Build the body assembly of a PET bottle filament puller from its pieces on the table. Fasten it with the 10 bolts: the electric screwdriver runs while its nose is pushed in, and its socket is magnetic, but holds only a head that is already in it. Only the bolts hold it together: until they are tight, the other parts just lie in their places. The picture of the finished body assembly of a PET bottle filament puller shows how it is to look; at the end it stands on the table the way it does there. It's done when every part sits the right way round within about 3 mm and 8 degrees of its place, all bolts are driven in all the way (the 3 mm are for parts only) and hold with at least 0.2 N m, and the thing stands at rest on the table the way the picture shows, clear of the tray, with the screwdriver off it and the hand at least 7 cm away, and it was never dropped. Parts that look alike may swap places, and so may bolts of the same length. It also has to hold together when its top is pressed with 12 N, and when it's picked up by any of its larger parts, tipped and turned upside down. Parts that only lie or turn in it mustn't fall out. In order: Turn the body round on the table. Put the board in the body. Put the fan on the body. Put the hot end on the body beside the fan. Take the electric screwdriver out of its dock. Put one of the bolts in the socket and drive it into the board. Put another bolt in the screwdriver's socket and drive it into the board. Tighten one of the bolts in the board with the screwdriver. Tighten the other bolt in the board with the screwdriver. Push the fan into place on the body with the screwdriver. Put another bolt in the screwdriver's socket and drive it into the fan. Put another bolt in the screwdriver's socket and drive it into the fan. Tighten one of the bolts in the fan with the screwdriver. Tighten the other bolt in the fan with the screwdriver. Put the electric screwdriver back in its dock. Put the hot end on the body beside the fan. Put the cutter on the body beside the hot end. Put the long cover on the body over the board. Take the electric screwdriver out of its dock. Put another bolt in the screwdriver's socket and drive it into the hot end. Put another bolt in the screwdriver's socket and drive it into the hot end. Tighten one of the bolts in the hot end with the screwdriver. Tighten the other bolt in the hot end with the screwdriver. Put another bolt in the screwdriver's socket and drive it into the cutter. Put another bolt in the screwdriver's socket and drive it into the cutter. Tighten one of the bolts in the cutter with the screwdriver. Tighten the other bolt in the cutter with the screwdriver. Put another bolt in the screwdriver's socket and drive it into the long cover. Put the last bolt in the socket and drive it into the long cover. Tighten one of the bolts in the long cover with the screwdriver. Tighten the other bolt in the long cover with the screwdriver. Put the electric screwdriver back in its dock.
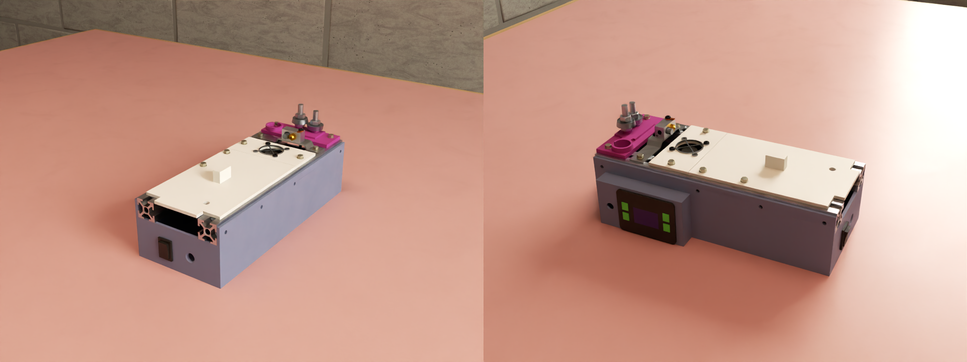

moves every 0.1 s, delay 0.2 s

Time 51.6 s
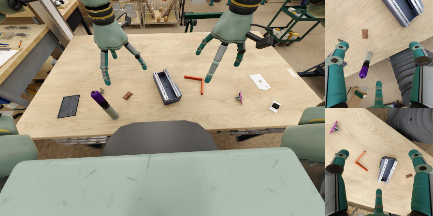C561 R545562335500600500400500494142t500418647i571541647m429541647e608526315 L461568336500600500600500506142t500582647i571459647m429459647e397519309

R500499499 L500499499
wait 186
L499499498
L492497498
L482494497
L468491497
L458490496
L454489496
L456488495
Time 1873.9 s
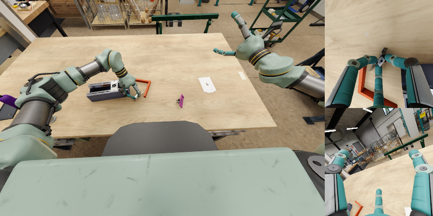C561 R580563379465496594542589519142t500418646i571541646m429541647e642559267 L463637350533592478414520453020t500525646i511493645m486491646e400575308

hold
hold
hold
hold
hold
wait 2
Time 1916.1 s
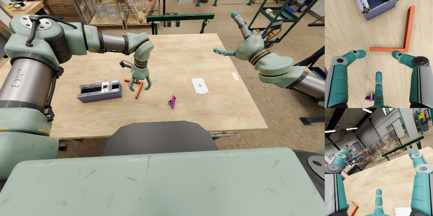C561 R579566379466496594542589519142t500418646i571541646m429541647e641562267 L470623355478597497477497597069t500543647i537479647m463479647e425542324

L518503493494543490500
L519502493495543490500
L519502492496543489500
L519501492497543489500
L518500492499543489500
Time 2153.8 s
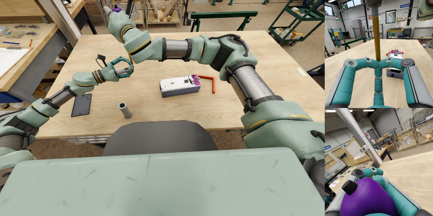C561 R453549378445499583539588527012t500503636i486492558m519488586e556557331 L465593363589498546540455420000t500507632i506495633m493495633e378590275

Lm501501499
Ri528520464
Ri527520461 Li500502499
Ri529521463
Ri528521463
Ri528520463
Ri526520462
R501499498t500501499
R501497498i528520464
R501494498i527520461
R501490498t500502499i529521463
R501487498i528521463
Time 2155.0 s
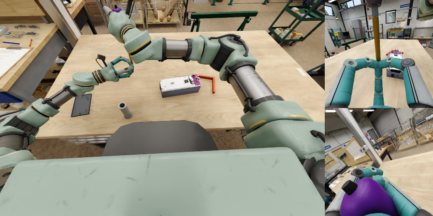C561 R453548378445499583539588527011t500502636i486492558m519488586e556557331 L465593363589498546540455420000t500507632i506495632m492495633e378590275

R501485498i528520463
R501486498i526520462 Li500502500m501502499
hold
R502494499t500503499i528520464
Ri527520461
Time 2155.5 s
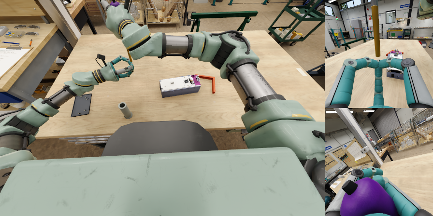C561 R453544377445498583538588527011t500502636i486492558m519488586e555554331 L465593363589498546540456420000t500507632i506496632m493495633e378590275

Rt500503498i529521463
Ri528521463
Ri528520463
Ri526520462
hold
Ri528520464
Ri527520461
Ri529521463
Ri528521463
Ri527520463
Ri526520462
hold
Ri528520464
Ri527520461
Ri529521463
Ri528521463
Ri527520463
Ri526520462
hold
Ri528520464
Ri527520461
Ri529521463
Ri528521463
Lt500498498i498502498m503502497
Ri526520462 Lt500496498i497503497m505503496
hold
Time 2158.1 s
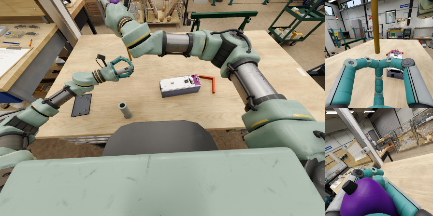C561 R453543378445498583538588527012t500504635i486492558m519488586e555554331 L465593363589498546540455420000t500508632i506496633m493496633e378590275

Ri527520464
Ri527521461 Lt500497499
Ri529521463
Ri528521463
Lt500498498i497504497
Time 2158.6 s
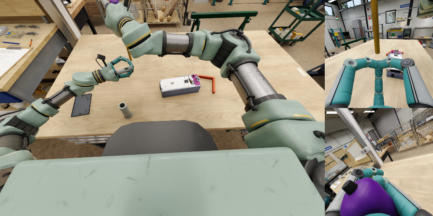C561 R453543378445498583538588527012t500504635i486492558m519488586e555554331 L465593363589498546540455420000t500507632i506495632m493496632e378590275

Ri526520462
hold
Ri527520464
Ri527521461
Ri529521463
Rt500501500i528521463
Li497503498
Ri526520462
hold
Ri527520464
Ri527521461
Ri529521463
Ri528521463
hold
Ri526520462
hold
Ri527520464
Ri527521461
Ri529521463
Ri528521463 Lt500497498
hold
Ri526520462
hold
Ri527520464
Ri527521461
Ri529521463
Ri528521463
hold
Ri526520462
Rt500502499
Ri527520464
Ri527521461
Ri529521463
Ri528521463
hold
Ri526520462
hold
Ri527520464
Ri527521461
Ri529521463
Ri528521463
hold
Ri526520462
hold
Ri527520464
Ri527521461 Li497502498
Ri529521463
Ri528521463
hold
Ri526520462
hold
Rt500503498i527520464
Ri527521461
Ri529521463
Ri528521463
hold
Ri526520462
hold
Ri527520464
Ri527521461
Ri529521463
Ri528521463
hold
Ri526520462
hold
Ri527520464
Ri527521461
Ri529521463 Li497502499
Ri528521463
hold
Ri526520462
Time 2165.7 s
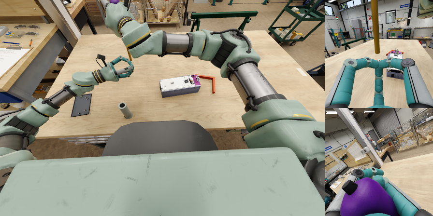C561 R453543378445498583538588527012t500504635i486492558m519488586e555554331 L465593363589498546540455420000t500507632i506496632m493496632e378590275

hold
Ri527520464
Ri527521461
Ri529521463
Ri528521463
hold
Ri526520462
hold
Ri527520464
Ri527521461
Ri529521463
Ri528521463
hold
Ri526520462
hold
Rt500502499i527520464
Ri527521461
Ri529521463
Ri528521463
hold
Ri526520462
hold
Ri527520464
Ri527521461
Ri529521463
Ri528521463
Li498502499
Ri526520462
hold
Ri527520464
Ri527521461
Ri529521463
Ri528521463
Ri527521463
Ri526520462
hold
Ri527521464 Lt500496498
Ri527521461
Ri529521463
Ri528521463
Ri527521463
Ri526520462
hold
Ri527520464
Ri527521461
Ri529521463
Ri528521463
hold
Ri526520462
R501501498 Lt500497497
R501504498i527520464 Li498502499
R501507497i527521461
R501506497i529521463
R501504497i528521463
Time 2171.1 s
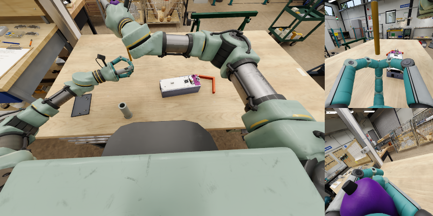C561 R453545377445498583538588527012t500503635i486492558m519488586e555555331 L465593363589498546540455420000t500507632i506496632m493496633e378590275

hold
Ri526520462
hold
Ri527520464
Ri527521461
Ri529521463
Ri528521463
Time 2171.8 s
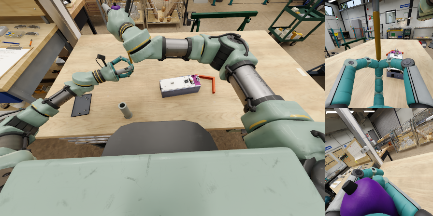C561 R453547377445498583538588527012t500503635i486492558m519488586e555556331 L465593363589498546540455420000t500507632i506496632m493496633e378590275

Ri527521463
Ri526520462
hold
Ri527520464
Ri527521461
Ri529521463
Ri528521463
hold
Ri526520462
hold
Ri527520464
Ri527521461
Ri529521463
R502499499i528521463
R501501500
R501503500i526520462
R501504500
R501505500i527520464
R501505501i527521461
Ri529521463
Ri528521463
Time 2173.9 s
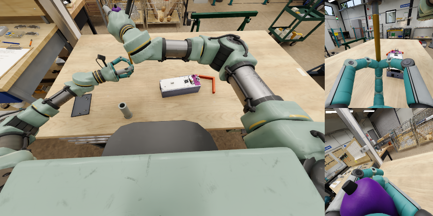C561 R453548377445498583538588527012t500503635i486492558m519488586e555557331 L465594363589498546540455420000t500507632i506495632m493496633e378590275

R501501499i527520463
R501501499
R501502499i526520462
Ri527520464
R501503499i527521461
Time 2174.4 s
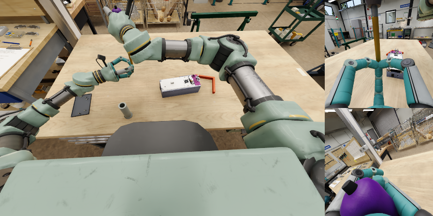C561 R453549378445499584539588526012t500503635i486492558m519488586e555557331 L465593363589498546540455420000t500507632i505495632m493495633e378590275

Ri529521463
Ri528521463
Lt500497499i497504497
Ri526520462
R502502499
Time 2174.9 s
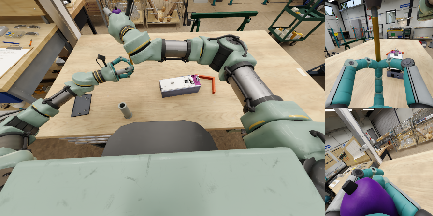C561 R453550378445500583539588526012t500503635i486492558m519488586e555557331 L465593363589498546540455420000t500507632i505495632m492495633e378590275

Ri527520464
Ri527521461
Ri529521463 Lt500499498m505505496
Ri528521463
R501501499e498511499
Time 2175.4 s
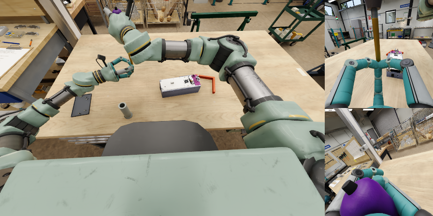C561 R453550378445500583539588526012t500503635i486492558m519488586e555557331 L465593363589498546540455420000t500506632i505496633m493494633e378590275

Ri526520462 Lm505505497
hold
Ri527520464
Ri527521461
Ri529521463
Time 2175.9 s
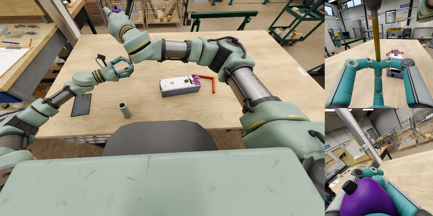C561 R453549378445500583539588526012t500503635i486492557m519488586e555559331 L465593363589498546540456420000t500507632i505496632m493494633e378590275

Ri528521463
Ri527520463
Ri527520464
Ri526520462
Ri527520464
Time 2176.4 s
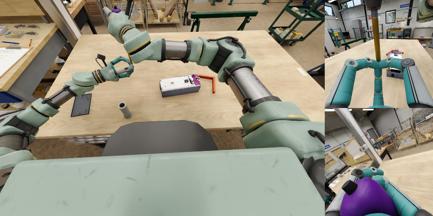C561 R453549378445500583539588526012t500503635i486492557m519488586e555559331 L465593363589498546540456420000t500507632i505496632m493494633e378590275

Ri527521461
R502501499i529521463
hold
Ri528521463
R502500499i527520463
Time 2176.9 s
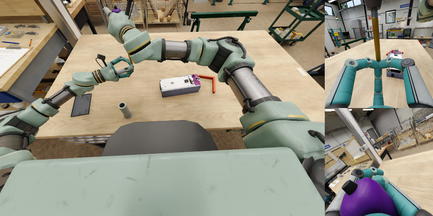C561 R453549378445500583539588526012t500503635i486492557m519488586e555559331 L465593363589498546540456420000t500507632i505496632m493494633e378590275

R502499498i527520464
R502497498t500503499i526520462
R502496498i527520464
R502496498
Ri529521463
